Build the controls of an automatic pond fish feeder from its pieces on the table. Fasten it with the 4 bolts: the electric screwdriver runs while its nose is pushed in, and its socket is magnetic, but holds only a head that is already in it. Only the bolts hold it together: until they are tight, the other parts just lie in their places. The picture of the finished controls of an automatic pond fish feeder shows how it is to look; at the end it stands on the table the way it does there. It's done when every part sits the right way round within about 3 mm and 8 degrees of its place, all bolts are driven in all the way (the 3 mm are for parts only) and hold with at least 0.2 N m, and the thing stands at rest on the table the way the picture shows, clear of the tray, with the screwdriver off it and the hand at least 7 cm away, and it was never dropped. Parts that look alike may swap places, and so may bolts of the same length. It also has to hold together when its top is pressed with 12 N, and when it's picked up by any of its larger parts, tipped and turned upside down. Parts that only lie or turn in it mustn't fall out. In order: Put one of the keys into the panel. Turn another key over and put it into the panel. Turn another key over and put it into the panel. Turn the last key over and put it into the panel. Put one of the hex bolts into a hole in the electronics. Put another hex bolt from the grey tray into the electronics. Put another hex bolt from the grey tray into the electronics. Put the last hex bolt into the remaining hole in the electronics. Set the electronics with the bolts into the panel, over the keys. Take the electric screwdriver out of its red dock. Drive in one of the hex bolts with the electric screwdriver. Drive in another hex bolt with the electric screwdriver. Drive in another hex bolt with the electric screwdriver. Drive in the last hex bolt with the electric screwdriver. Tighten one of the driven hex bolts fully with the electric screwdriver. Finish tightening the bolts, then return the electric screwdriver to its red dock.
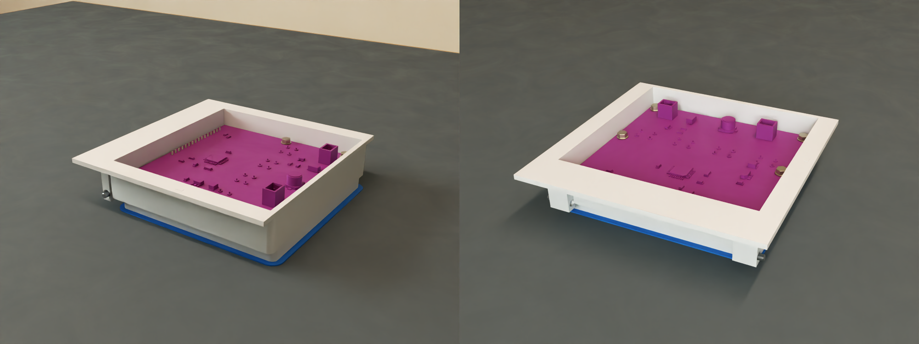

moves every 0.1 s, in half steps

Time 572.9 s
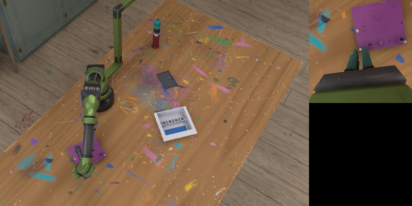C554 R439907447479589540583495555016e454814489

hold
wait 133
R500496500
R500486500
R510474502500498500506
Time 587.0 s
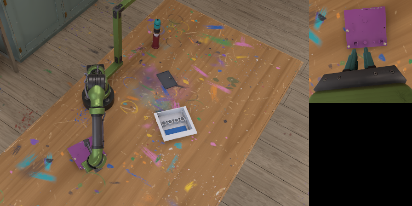C554 R452899451476590535576495565022e458807495

R590494531494478497500
R595496537494476497500
R597498537495474495500
R594500538497474495500
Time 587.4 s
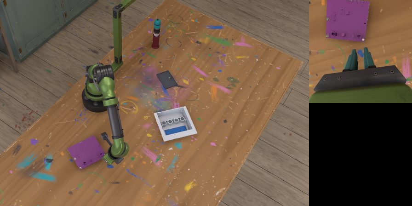C554 R472898458473593527563496578022e466802503

R591498546497476495500
R588498551495476495500
R586498553495474493500
R587498555497474493500
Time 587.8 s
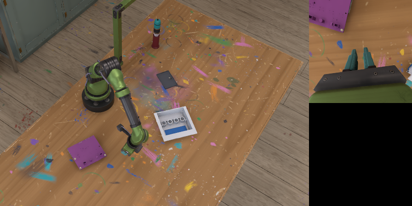C554 R491898470472594518546496588022e472798510

R587502555497474493500
R587504557497474493500
R584502561497474493500
R581500566497474493500
